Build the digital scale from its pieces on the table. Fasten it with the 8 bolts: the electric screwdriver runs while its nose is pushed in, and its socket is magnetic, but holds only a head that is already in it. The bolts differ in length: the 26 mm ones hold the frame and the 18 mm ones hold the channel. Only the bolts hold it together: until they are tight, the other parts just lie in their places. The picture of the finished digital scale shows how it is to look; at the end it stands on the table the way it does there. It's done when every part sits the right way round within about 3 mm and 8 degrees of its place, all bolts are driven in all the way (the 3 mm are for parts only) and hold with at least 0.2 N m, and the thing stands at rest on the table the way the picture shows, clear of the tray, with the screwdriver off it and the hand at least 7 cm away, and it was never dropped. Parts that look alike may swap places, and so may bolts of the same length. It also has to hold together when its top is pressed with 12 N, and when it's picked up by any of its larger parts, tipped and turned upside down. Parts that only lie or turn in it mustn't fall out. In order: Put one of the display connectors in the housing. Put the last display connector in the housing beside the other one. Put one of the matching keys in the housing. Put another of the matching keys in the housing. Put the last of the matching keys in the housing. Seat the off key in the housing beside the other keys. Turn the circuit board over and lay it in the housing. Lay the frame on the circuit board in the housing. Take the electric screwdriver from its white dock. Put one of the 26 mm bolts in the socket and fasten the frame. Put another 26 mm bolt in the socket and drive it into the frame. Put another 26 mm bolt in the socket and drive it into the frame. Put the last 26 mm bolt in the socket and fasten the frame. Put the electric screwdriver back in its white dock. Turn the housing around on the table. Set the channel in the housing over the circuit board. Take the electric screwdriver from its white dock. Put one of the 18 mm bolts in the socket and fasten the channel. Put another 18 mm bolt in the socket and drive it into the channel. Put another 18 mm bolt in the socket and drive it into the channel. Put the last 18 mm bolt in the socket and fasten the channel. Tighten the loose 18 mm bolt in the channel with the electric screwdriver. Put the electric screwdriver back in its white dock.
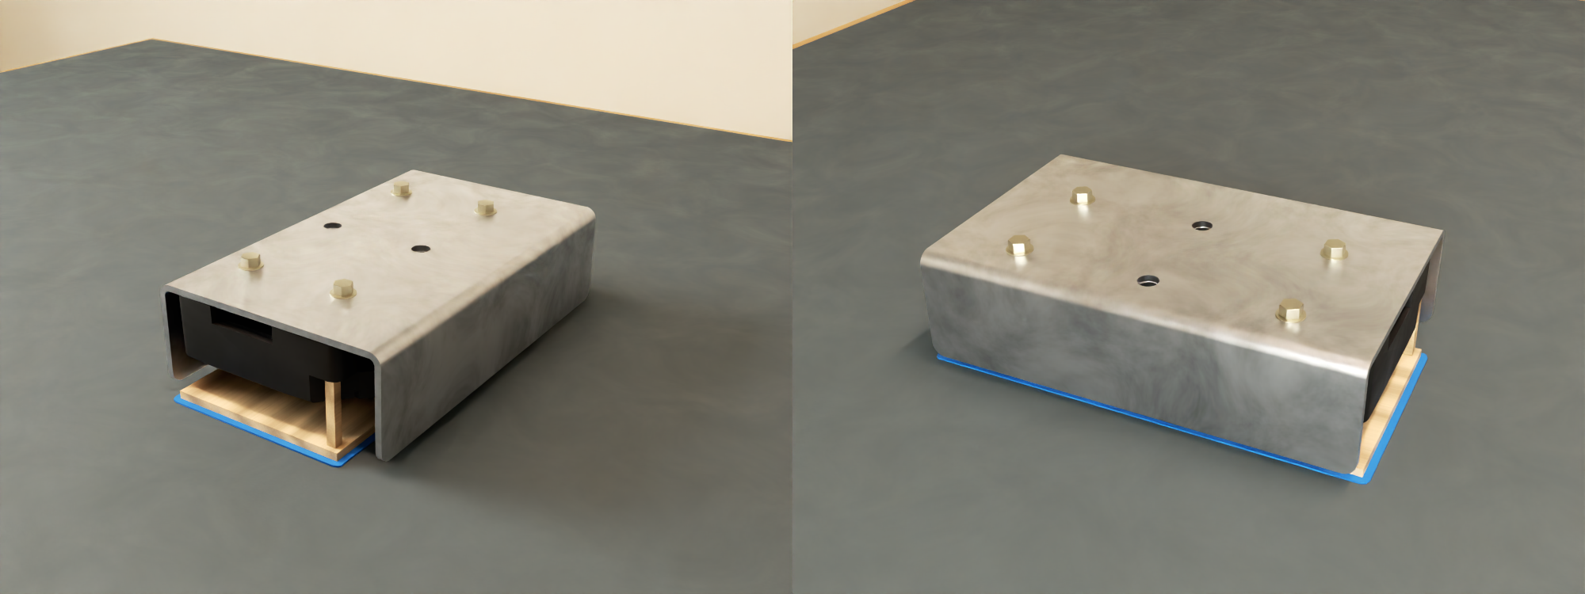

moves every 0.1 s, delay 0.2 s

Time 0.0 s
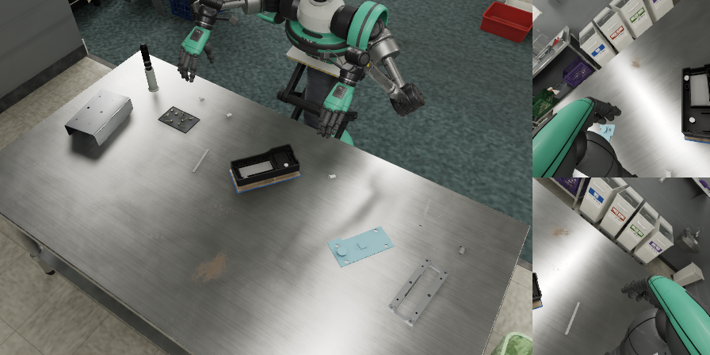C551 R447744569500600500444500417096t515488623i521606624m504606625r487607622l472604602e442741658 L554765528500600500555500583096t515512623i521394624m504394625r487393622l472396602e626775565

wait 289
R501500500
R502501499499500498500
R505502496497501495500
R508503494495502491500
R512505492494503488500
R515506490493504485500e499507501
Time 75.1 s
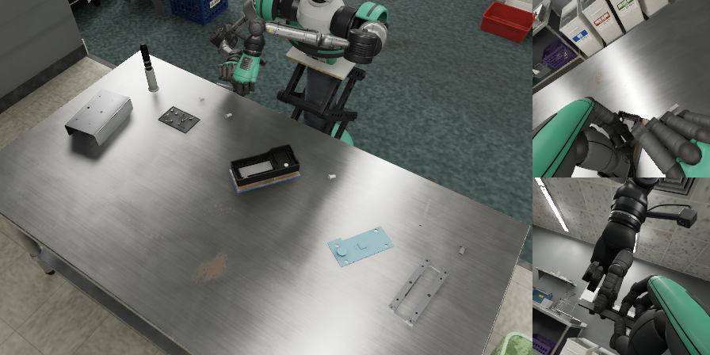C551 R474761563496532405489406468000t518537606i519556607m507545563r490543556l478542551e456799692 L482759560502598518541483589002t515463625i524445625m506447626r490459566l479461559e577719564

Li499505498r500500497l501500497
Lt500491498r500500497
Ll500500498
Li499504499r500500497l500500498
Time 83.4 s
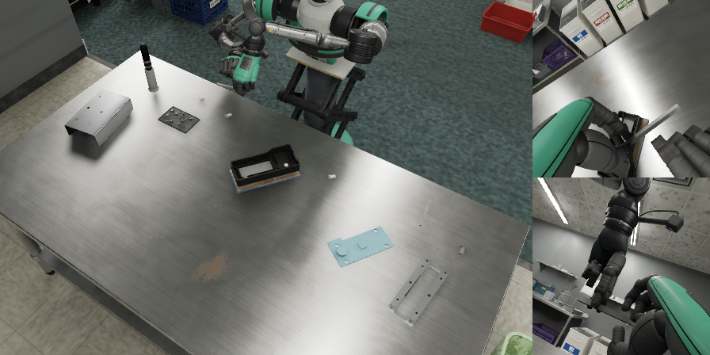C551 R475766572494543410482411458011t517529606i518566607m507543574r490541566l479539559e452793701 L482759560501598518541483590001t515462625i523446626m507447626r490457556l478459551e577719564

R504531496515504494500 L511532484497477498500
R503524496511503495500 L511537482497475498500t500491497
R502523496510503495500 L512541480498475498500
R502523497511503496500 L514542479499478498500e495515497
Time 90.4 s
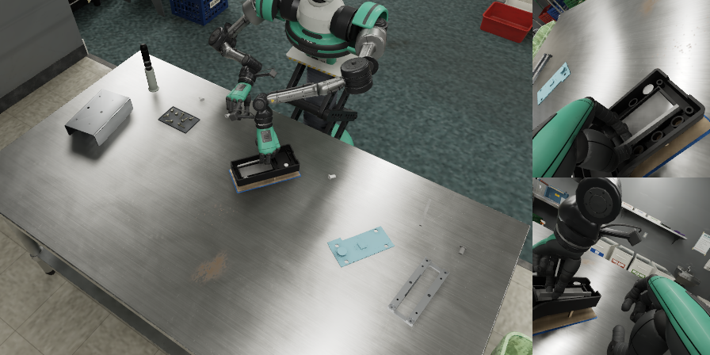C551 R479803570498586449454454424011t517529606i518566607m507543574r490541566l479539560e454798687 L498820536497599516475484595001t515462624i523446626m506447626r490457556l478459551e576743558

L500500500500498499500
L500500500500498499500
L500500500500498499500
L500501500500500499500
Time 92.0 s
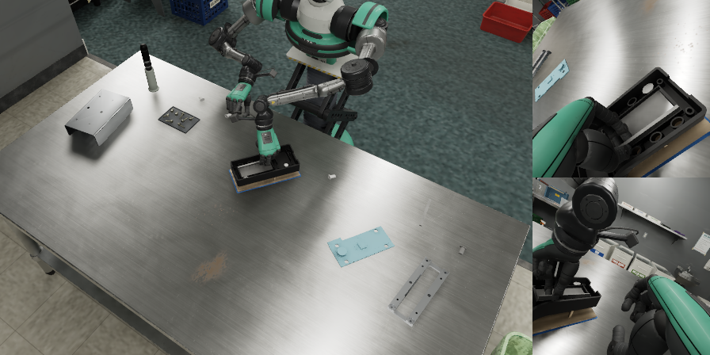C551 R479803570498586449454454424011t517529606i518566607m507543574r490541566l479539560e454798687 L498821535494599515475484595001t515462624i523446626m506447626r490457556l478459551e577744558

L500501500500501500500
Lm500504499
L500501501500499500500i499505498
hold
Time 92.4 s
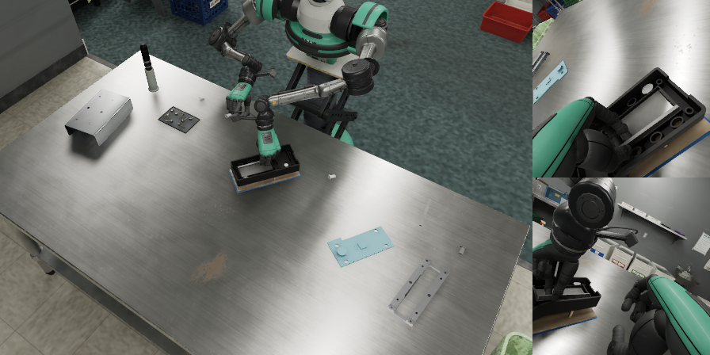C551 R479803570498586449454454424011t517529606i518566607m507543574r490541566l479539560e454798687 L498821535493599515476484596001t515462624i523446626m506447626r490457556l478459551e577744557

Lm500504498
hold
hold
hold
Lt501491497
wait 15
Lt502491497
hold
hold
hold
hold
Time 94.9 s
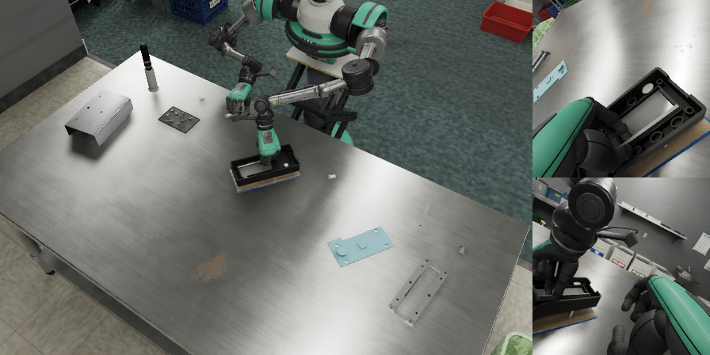C551 R479803570498586449454454424011t517529606i518566607m507543574r490541566l479539560e454798687 L498822535493599515475483595001t515462624i523446625m506447626r490457556l478459551e577744557

hold
hold
hold
hold
Lm499505498
hold
hold
hold
hold
hold
Lt501491497
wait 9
L500500500
L500499501
L500498501
L500498500500499501500
L500499500
L500500500e500497501
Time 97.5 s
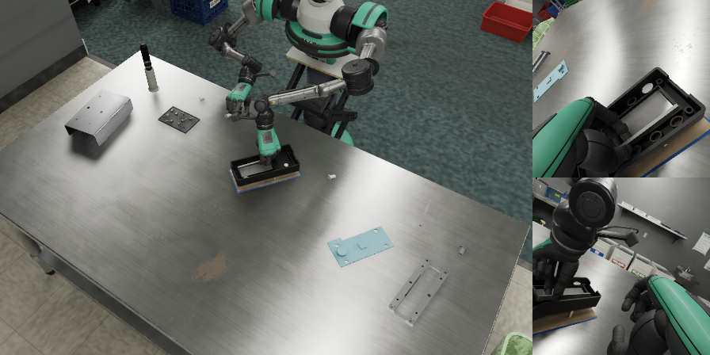C551 R479803569498586449454454424011t517529606i518566607m507543574r490541566l479539560e454798687 L498821536493599515474483595001t515462624i523446625m506447626r490457556l478459551e578744557

L500500499500501500500
L501500498500502500500
L501501499500502501500
hold
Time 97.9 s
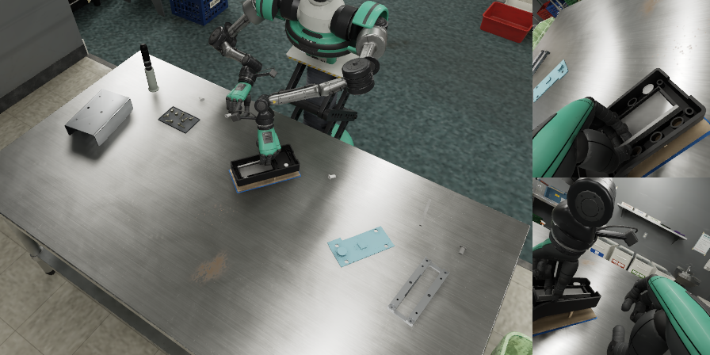C551 R479803570498586449454454424011t517529606i518566607m507543574r490541566l479539560e455797687 L499821535492598516476483595001t515462624i523446625m506447626r490457556l478459551e578743557

hold
L500500500500499500500
hold
hold
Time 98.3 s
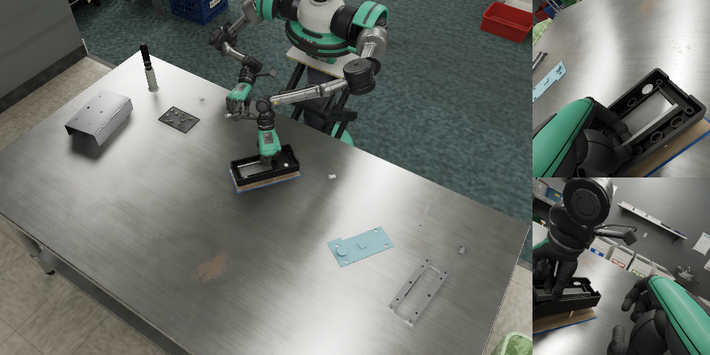C551 R479803570498586449454454424011t517529606i518566607m507543574r490541566l479539560e455797687 L499821535492598516476483596001t515462624i523446625m506447626r490457556l478459551e578743557

hold
hold
hold
hold
Lt500491497
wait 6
Lm500505497
hold
hold
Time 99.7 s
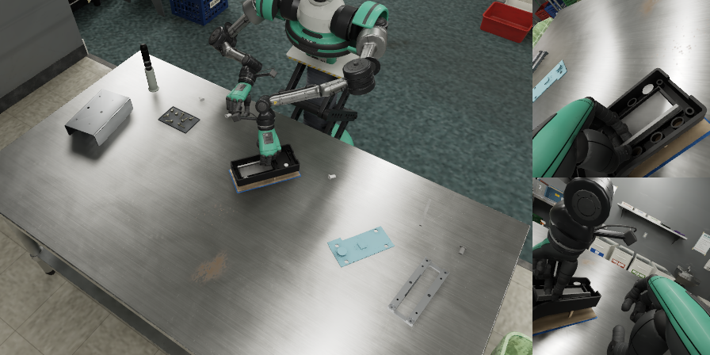C551 R479803570498586449454454424011t517529606i518566607m507543574r490541566l479539560e455797687 L499821535492598516476483595001t515462624i523446625m506448626r490457556l478459551e578743557

Li500504499m500504498
hold
hold
Li499504498
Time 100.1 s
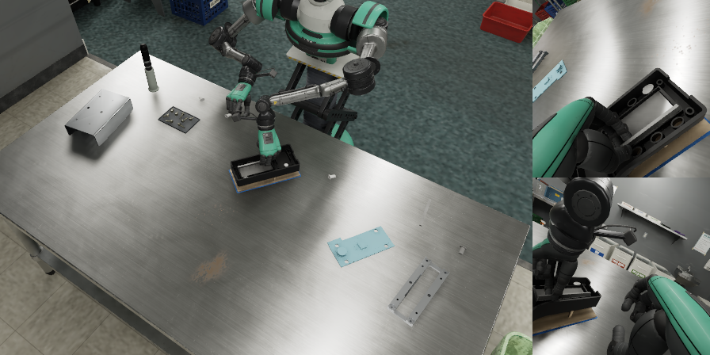C551 R479803570498586449454454424011t517529606i518566607m507543574r490541566l479539560e455797687 L499821535492598516476483595001t515462624i524446626m506447626r490457556l478459551e578743557

hold
Lt501491497
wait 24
Lt501496499i499502499m500502499
Lt500501500i500499500m500499500
hold
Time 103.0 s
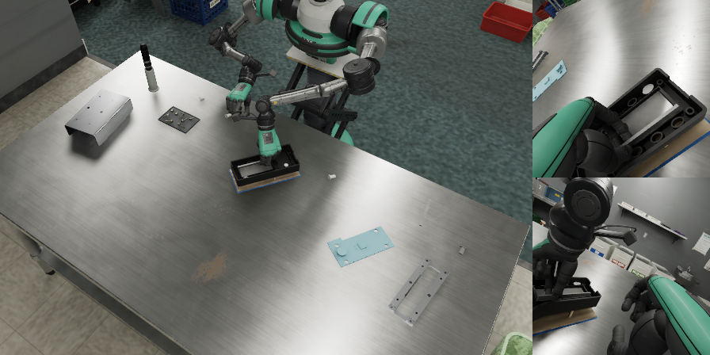C551 R479803570498586449454454424011t517529606i518566607m507543574r490541566l479539560e455797687 L499821535492598516476483595001t515463624i524446625m507447626r490457556l478459551e578743557

Lt500501500i500498500m500498500
Lt500502500i500498500m500498500
Lt500502500i500497500m500498500
Li500498500m500497500r500501501l500501501
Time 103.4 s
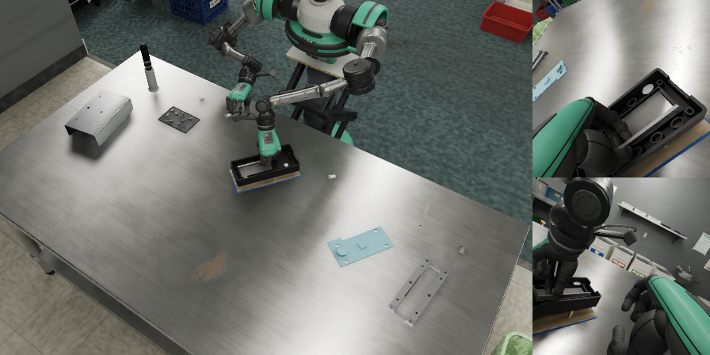C551 R479803569498586449454454424011t517529606i518566607m507543574r490541566l479539560e455797687 L498821535492598516476483595005t515465624i524444625m507445626r490457556l478459551e578743557

Lt500499500m500496500r500502503l500501504
Lt500499500r500502507l500501503
Ll501501506
Ll501501504
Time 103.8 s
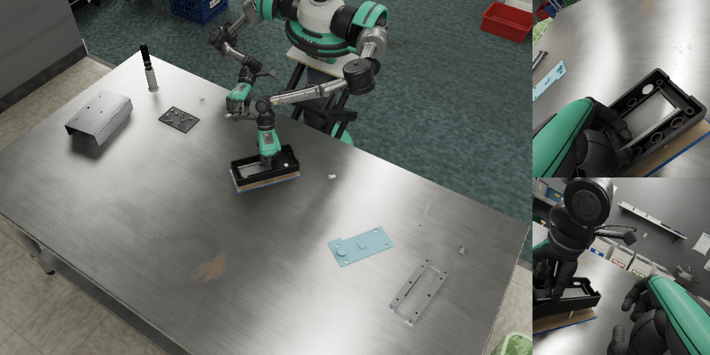C551 R479803569498586449454454424011t517529606i518566607m507543574r490541566l479539560e455797687 L499821535492598516476483595009t515465625i524442625m507441626r490459560l478460554e578743557

Lr500500502
Ll500500501
Lr500500501
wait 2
L500498500
L500494500
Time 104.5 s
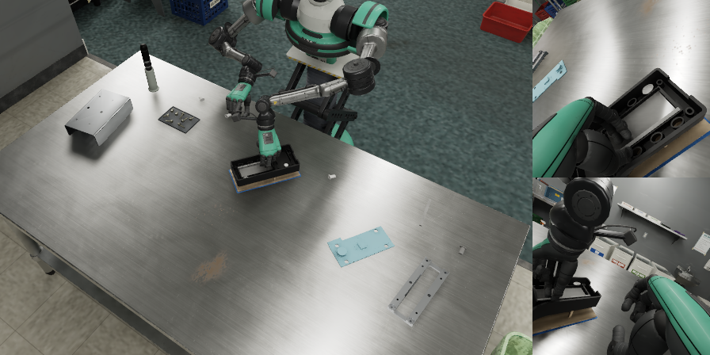C551 R479803569498586449454454424011t517529606i518566607m507543574r490541566l479539560e455797687 L499821535492598516476483595009t515465625i524442625m507441626r490460565l479461558e578743557

L500490501
L501486501r500500501l500500501
L501483500
L500482500
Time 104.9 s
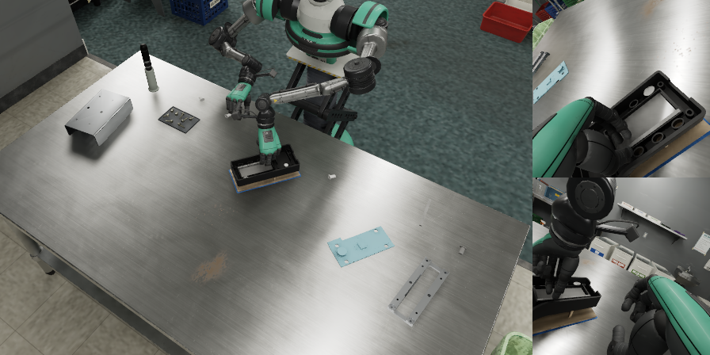C551 R479803569498586449454454424011t517529606i518566607m507543574r490541566l479539560e455797687 L499818535492598516476483595009t515465624i524442625m507441626r490460565l479461559e579742557

L500486500r500500501
L500492500
hold
hold
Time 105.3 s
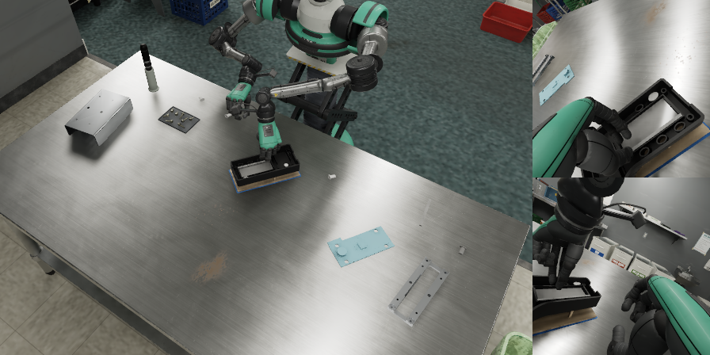C551 R479803570498586449454454424011t517529606i518566607m507543574r490541566l479539560e455797687 L499812535492598515476483595009t515465624i524442625m507441626r490460566l478461559e580740557

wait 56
Li500499501
Lt500505501i500492502m499504497
Lt500519503i499477504m499514485
Lt500535501i497465501m499518466
Lt500538498i493464496m499510459
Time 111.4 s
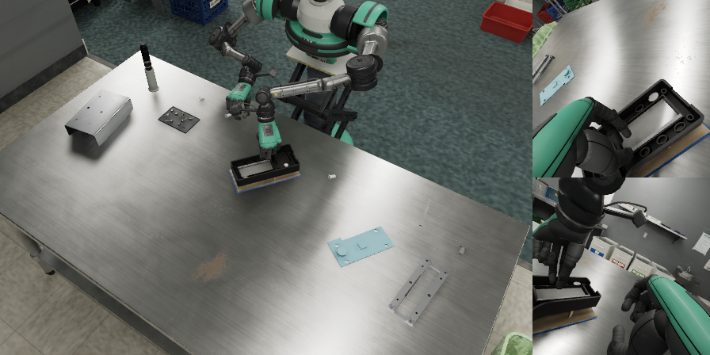C551 R479803569498586449454454424011t517529606i518566607m507543574r490541566l479539560e455797687 L499812535492598516476483595017t515472626i524431628m506447620r490460566l478461559e580740557

Lt500528496i494476495m500501470
Li495489496m501499486
Lm501500495
Lm501499496
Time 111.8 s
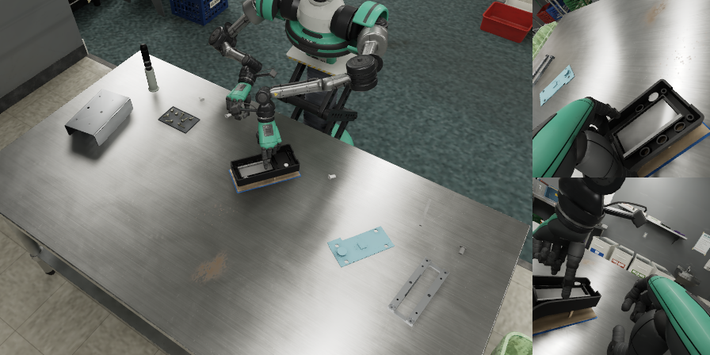C551 R479803569498586449454454424011t517529606i518566607m507543574r490541566l479539560e455797687 L499812535492598516476483595068t515510624i517396625m505457578r490460566l478461559e580740557

hold
hold
Rt500499501i500501503m499500501
Rt501493509i499509511m499501512
Rt501480517i500524517m498510532
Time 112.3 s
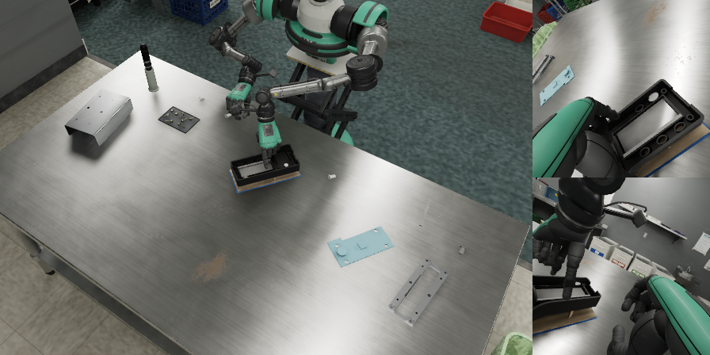C551 R479803569498586449454454424011t517529607i518566608m506543574r490541566l479539560e455797687 L499812535492598516476483595069t515512623i516399625m506456574r490460566l478461559e580740557

Rt500468515i502530513m499539546
Rt499471508i505528504m501559536
Rt498480500i506515499m502544516
Rt498491498m502525501
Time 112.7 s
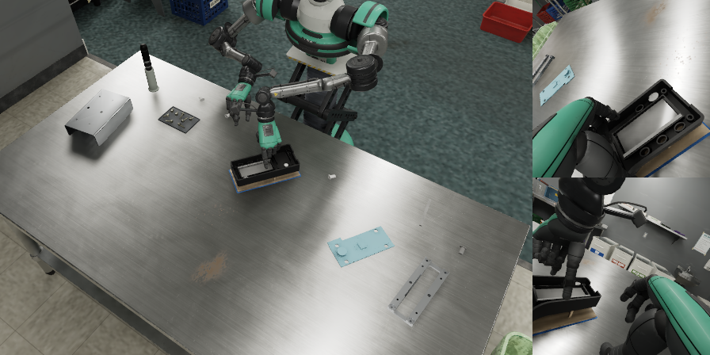C551 R479803569498586449454454424077t518497625i519600625m505580623r490541566l479539560e455797687 L499812535492598516476483595069t515512623i516399625m506456574r490460566l478461559e580740557

Ri502502500m500510500
Ri501501500m500506500
Rt499499500
hold
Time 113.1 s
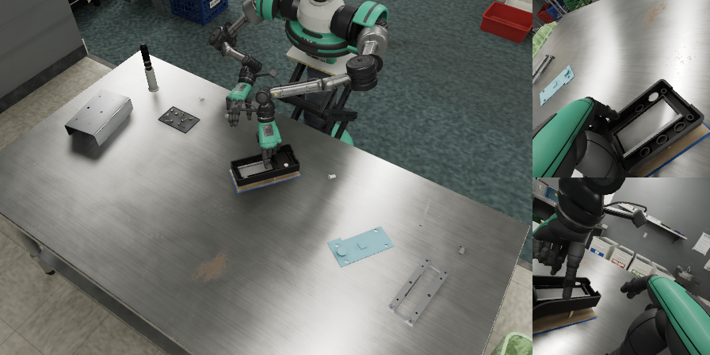C551 R479803569498586449454454424096t516488623i524606624m506606625r490541566l479539560e455797687 L499812535492598516476483595069t515512623i516399625m506456574r490460566l478461559e580740557

Rt500502501i500497501 Lt500497501i499499500
Rt500511501i500491501m500494500 L507500498499500500500t501499500i500497499
Rt500511501i500486501m500488500 L518500494499499500500e515495497
Rt500513501i500488500m500488500 L531501489499497500500
Ri500489500m500488500 L542502484498496500500
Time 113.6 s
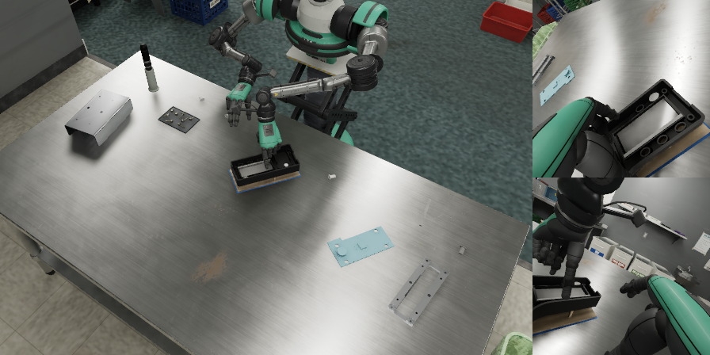C551 R479803569498586449454454424093t515493624i524599626m506602625r490541566l479539560e455797687 L501812535492599515476484596068t515510624i515397625m506456574r490460566l478461559e583739556

Ri500489500m500488500 L548504483498496500500
Ri500488500m500488500 L550502483498495500500e543497497
Rt500501498i500489500m500488500 L550502483498495499500
Rt500507499i500488500m500488500 L548503483498495499500
